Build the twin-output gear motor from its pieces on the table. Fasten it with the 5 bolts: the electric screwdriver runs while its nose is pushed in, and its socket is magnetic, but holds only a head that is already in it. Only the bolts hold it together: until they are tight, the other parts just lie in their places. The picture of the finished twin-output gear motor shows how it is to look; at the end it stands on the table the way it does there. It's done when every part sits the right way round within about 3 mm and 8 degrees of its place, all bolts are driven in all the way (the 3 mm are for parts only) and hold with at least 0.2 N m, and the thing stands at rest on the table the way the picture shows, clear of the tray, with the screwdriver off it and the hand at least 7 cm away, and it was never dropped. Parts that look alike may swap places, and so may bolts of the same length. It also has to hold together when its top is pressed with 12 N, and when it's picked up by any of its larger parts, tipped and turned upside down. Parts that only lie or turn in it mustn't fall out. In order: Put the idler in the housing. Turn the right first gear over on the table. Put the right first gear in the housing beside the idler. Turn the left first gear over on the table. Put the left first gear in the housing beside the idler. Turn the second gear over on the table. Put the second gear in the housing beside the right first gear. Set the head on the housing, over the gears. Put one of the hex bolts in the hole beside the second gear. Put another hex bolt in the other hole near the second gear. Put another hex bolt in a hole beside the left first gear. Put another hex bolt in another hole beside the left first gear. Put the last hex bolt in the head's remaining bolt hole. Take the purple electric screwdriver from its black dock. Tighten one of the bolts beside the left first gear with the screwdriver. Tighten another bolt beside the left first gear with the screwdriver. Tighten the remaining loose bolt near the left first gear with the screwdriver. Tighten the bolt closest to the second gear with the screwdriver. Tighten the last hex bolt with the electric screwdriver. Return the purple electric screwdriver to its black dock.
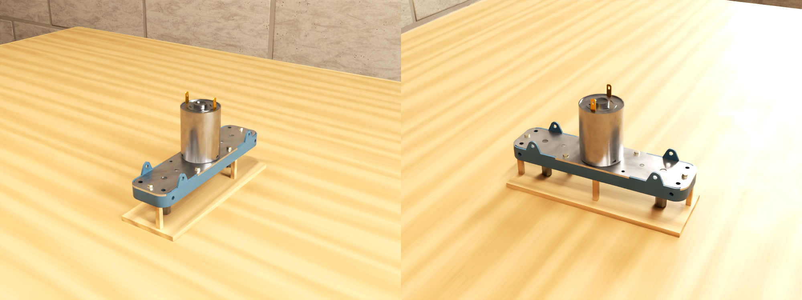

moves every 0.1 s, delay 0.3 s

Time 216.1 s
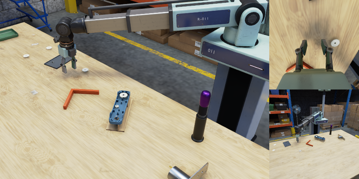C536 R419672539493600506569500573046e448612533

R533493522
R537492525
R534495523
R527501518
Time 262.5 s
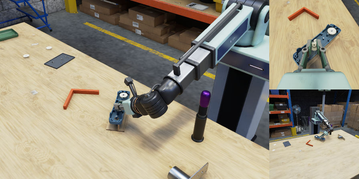C536 R486666458446553565577501564015e534628437

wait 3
R500500499503499501500
R500501499505498502500
R500502499504498503500
R501502500501499504500
R501502500
hold
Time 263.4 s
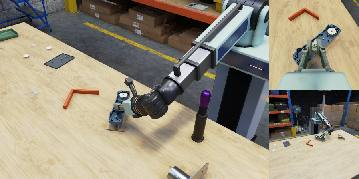C536 R486666457444551566577501564015e535629437

R500500500500500500500
hold
hold
hold
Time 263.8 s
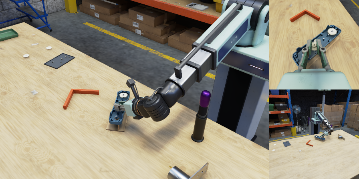C536 R486667457442548566576503565015e536631437

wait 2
R500500500501500499500
R499499499502500497500
R499499499503500496500
R499499499
hold
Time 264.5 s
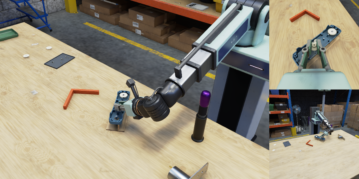C536 R486666457442548566576502565015e536631437

hold
hold
hold
hold
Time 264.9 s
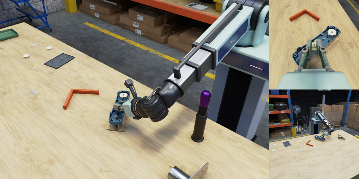C536 R486666457444549567576498565015e534631436

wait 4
R501500500502500503500
R501500500504500504500
R501500500503500504500
hold
hold
hold
